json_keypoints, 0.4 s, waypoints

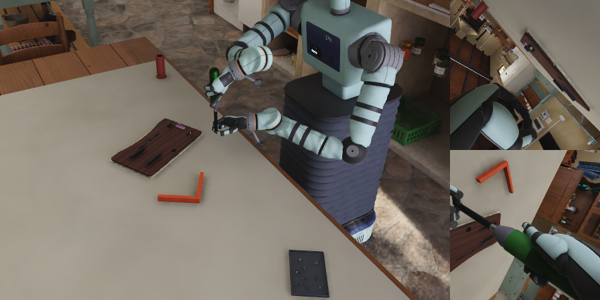R 581 -7 262, 31 -81 -49, 88 44 -19, 0, tips 54 81 66, 17 33 76, 4 22 60. L 570 31 113, 98 19 -7, -20 98 -5, 0, tips 15 -33 90, 16 -44 91, 6 -37 60. Base. Camera 1173 1195 1003, -39 -70 -59, -88 48 0
{"right": {"points": [543.7, 90.7, 321.4, 571.8, -11.3, 263.9, 589.3, -2.4, 260.2], "thumb": [54.4, 80.6, 66.2], "index": [17.5, 33.4, 75.7], "middle": [4.5, 22.3, 60.2]}, "left": {"points": [452.4, 7.6, 121.4, 567.8, 40.7, 112.0, 571.7, 21.2, 113.1], "thumb": [14.6, -32.9, 90.2], "index": [16.0, -43.6, 91.2], "middle": [5.6, -36.5, 59.5]}, "base": [0.0, 0.0, 0.000]}

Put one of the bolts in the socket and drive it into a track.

{"right": {"points": [536.0, 87.7, 321.4, 577.1, -9.6, 263.6, 593.3, 1.5, 259.8], "thumb": [54.1, 79.5, 68.0], "index": [17.5, 30.9, 68.1], "middle": [3.9, 25.2, 51.5]}, "left": {"points": [452.2, 7.3, 121.5, 567.6, 40.5, 112.1, 571.6, 20.9, 113.2], "thumb": [14.6, -33.3, 89.5], "index": [16.0, -43.2, 90.9], "middle": [5.6, -36.5, 59.4]}}
